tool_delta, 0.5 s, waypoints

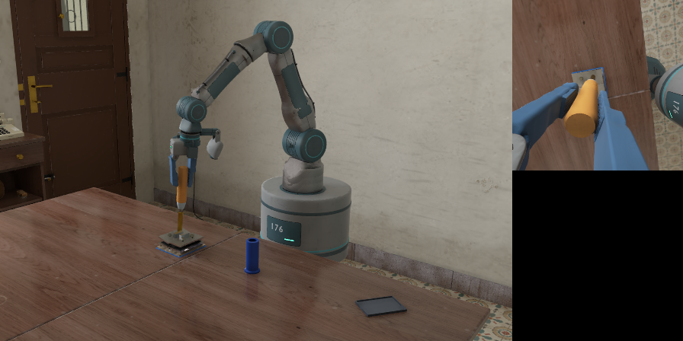R -220 527 1745, -8 99 7, 92 5 40, 32. Base. Camera 1505, 0 27 96, 100 -1 0

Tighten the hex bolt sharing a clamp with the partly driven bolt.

R514494501496492500468
